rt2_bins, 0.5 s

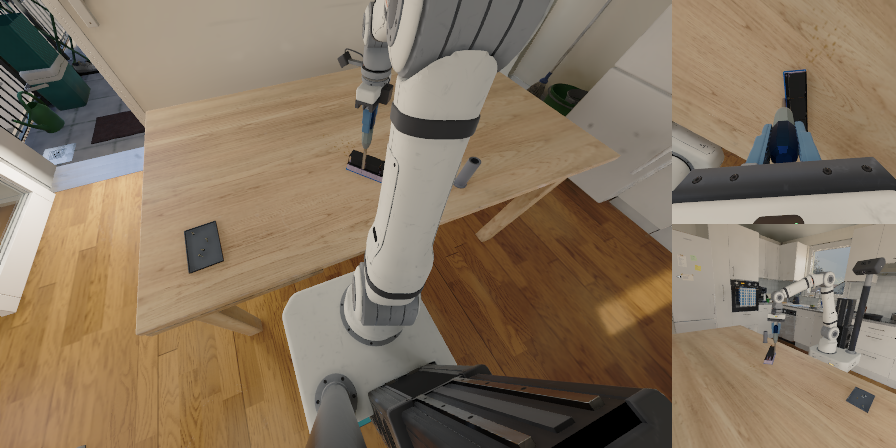R 496 -163 972, -1 0 -100, 66 -75 -1, 29. Base. Camera -13 126 1391, 48 -18 -86, -35 -94 0

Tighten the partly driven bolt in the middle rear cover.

0 134 121 125 128 128 128 255 128 128 128
